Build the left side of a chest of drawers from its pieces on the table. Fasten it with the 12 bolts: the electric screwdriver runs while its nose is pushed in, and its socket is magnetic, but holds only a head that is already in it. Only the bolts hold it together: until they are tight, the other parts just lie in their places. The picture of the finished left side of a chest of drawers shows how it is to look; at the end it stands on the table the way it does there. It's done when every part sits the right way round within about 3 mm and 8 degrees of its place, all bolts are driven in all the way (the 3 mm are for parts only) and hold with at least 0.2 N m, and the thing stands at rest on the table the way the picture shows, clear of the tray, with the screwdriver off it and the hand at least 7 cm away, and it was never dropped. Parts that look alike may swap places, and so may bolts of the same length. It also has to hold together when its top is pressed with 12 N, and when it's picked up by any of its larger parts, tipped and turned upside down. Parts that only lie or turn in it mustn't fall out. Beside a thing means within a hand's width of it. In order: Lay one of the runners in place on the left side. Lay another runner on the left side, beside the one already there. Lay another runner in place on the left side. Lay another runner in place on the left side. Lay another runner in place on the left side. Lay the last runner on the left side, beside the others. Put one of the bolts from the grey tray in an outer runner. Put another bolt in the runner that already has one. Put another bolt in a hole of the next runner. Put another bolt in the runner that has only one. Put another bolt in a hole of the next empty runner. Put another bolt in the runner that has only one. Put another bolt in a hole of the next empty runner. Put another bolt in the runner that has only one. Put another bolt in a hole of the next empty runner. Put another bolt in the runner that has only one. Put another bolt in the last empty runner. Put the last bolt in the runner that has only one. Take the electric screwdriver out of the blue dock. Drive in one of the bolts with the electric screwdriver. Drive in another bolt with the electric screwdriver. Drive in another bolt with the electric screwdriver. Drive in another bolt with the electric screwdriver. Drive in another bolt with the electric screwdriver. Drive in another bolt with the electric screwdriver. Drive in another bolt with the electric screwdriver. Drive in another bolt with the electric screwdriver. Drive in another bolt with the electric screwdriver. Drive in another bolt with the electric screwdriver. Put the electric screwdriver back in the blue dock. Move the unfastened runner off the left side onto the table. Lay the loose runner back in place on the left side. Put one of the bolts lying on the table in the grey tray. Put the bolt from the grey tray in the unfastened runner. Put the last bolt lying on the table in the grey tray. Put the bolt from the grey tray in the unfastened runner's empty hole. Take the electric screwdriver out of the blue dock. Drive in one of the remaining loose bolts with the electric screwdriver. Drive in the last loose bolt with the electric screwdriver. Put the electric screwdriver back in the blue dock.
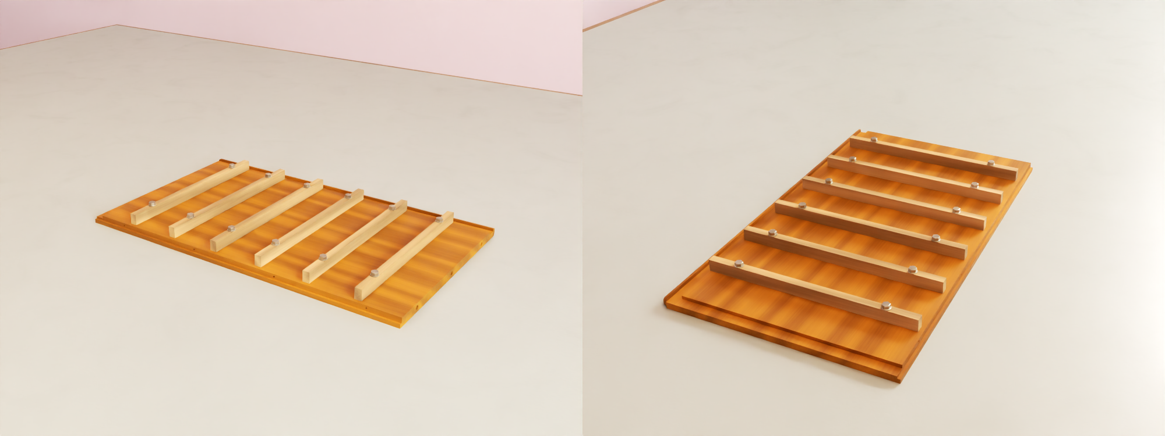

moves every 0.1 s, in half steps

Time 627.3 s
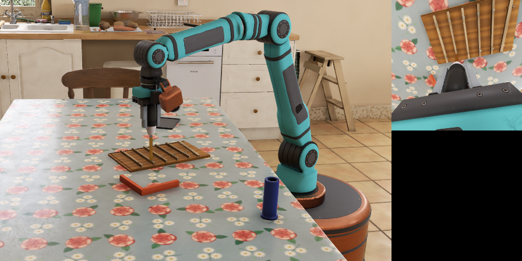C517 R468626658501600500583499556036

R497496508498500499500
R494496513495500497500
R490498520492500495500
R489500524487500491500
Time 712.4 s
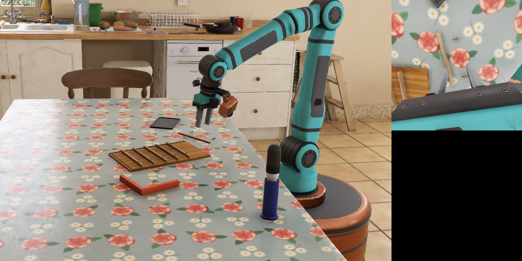C517 R512647735488599512567499575044

R501466503
R493462493
R481476478
R472504465
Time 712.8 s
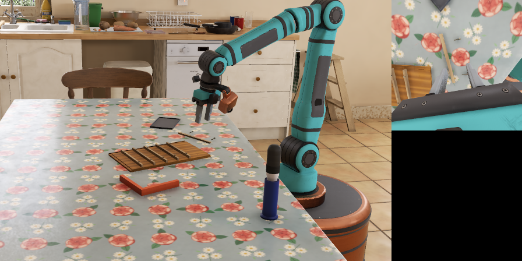C517 R511642735488599511567500575044

R472526465
R481528474
R491520485
hold
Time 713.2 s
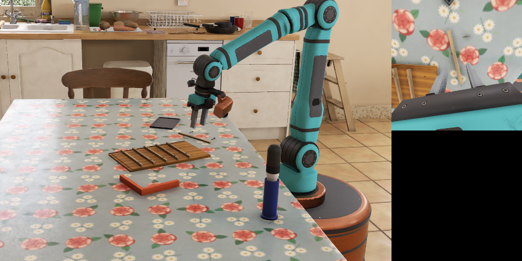C517 R507646730488599512567499575044

hold
hold
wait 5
R499500502498500499485
R493508503496500495500
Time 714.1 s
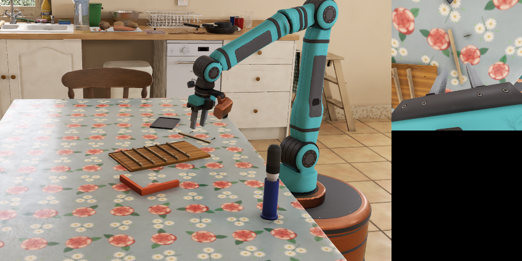C517 R507647730488599511567500575034

R486518503490500489464
R479530503485500483500
R475536503481500481492
R480542501485500483500
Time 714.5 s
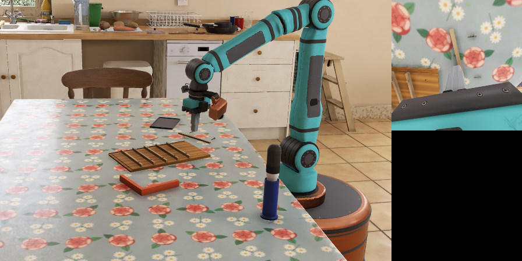C517 R503651730496600503567500575000

R487542501489500488500
R494532501
R499520502
hold
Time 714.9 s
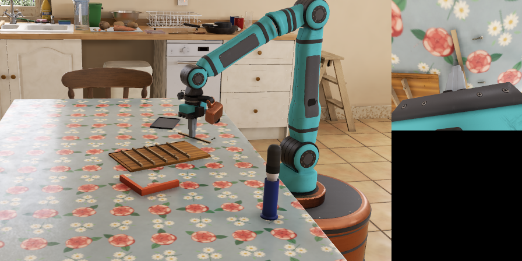C517 R502657730501600500567500575000

hold
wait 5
R503500499
R501502498
R501504498
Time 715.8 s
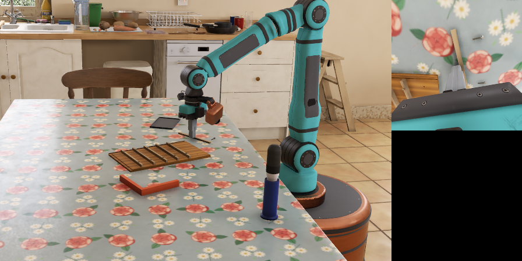C517 R502657730500600500567500575000

R500504500
R499502497
R498502496
R496504495
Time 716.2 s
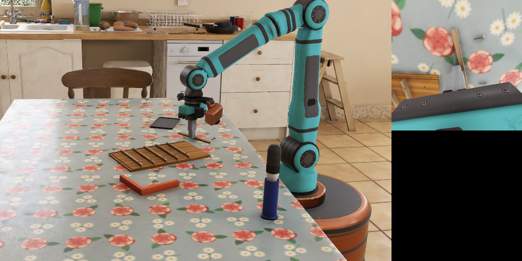C517 R502658730500600500567500575000

R496504495
R496504495
R496502495
R496498495
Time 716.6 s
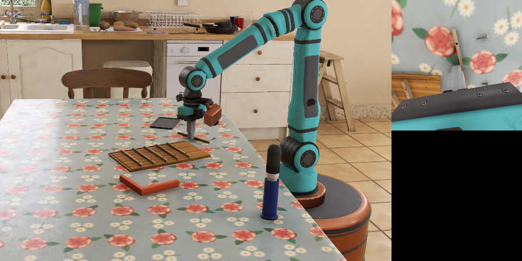C517 R501658728500600500567500575000

R499488494
R499476497
R503468499
R508470505
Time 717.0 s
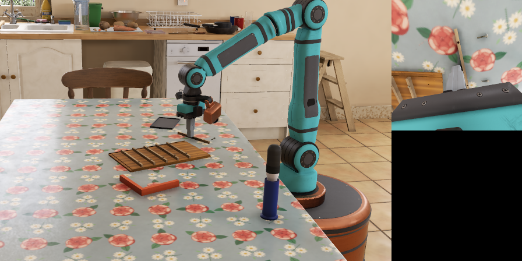C517 R500656728500600500567500575000

R514480511500500500522
R517494518
R516502520
R512504515
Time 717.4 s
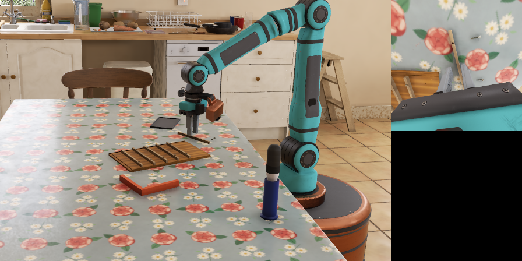C517 R503654730500600500567500575022

hold
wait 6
R502500501
R502506501
R503514499
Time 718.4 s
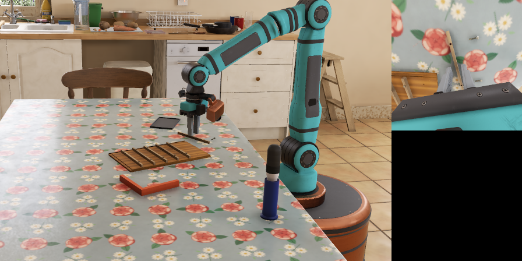C517 R503655731500600500567500575022

R501518498
R500518500
R500512500
hold
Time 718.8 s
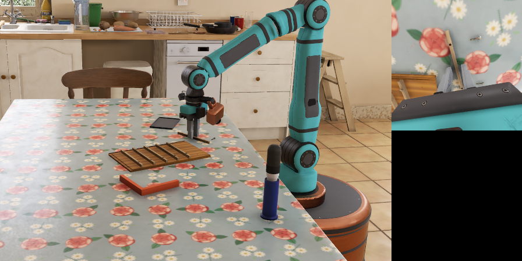C517 R503658731501600500567500575022

hold
hold
R502498501500500500484
hold
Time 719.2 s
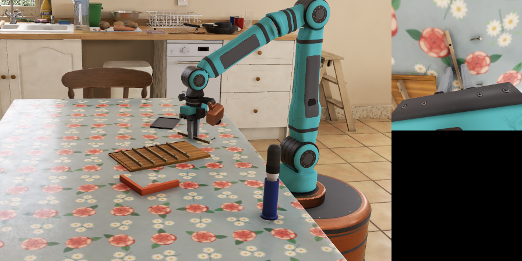C517 R503658731501600500567500575010

hold
hold
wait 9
R500480500
R500458496
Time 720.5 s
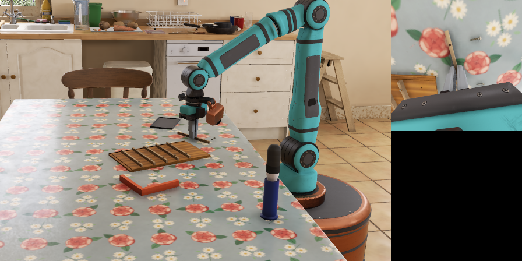C517 R503657731501600500567500575005

R497436475500506500500
R497428446500512500500
R491440406500520500500
R486458377500524500500
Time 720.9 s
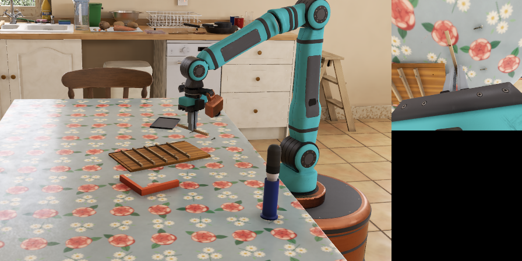C517 R502647722500600500571500570005

R483474360500528500500
R481484357498528499500
R483502368497526501500
R485520386497522501500
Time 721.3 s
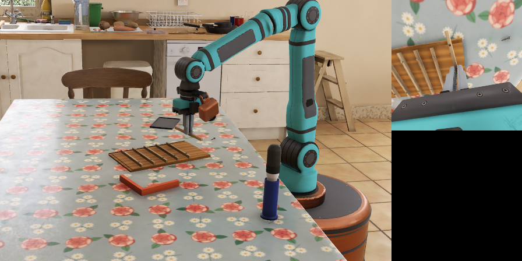C517 R498645703501600501580499560005

R492538421497516501500
R495544456
R498538484
R501522498500502500500
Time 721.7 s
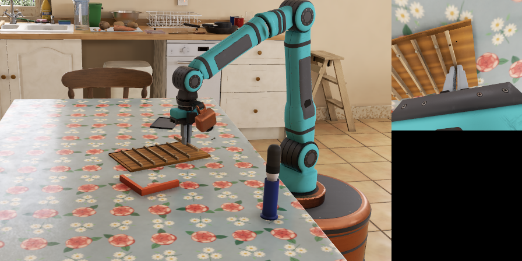C517 R497652693501600500584499554005

hold
hold
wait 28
R503498502
R513504509
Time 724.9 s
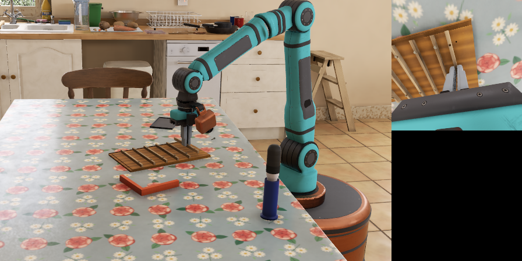C517 R497653693501600500584499554005

R519510515
R519514515
R513514509
R507510504
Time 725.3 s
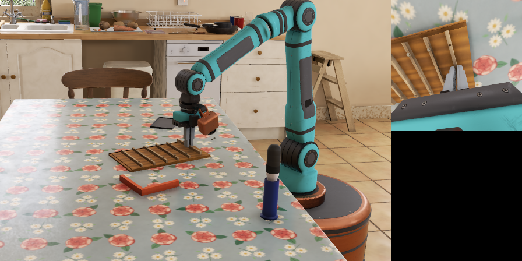C517 R499655694501600500584499554005

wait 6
R500498500
hold
hold
hold
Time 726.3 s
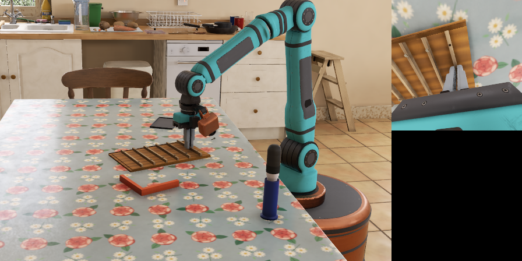C517 R499656695501600500584499554005

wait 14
R501498503
hold
hold
hold
hold
hold
hold
R500498500500500500514
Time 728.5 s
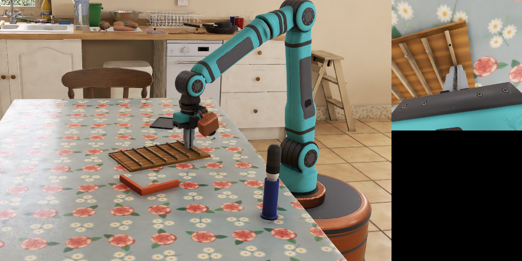C517 R499656695501600500584499554005

R500498500500500500510
hold
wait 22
R502498501499500502491
hold
